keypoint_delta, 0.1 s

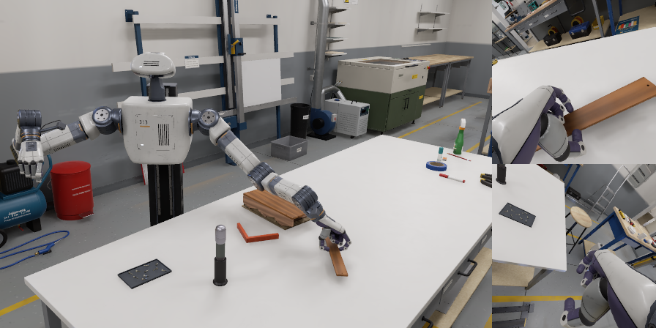R -698 557 1370, 0 100 0, 38 0 -93, 30, tips 16 16 107, 16 79 108, 6 44 74, -10 40 66, -21 39 60. L 336 787 1333, 4 98 -17, -100 4 -3, 19, tips 17 -23 107, 18 -70 108, 6 -45 63, -10 -43 56, -22 -42 51. Base. Camera 815, 1 33 94, 100 -3 0

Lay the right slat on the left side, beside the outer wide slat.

R500500500502500496499500504t500500500i500500500m500500499r500500499l500500500 L497468502514499501483501499t501483493i501516493m500500500r500500500l500500500 B500500500
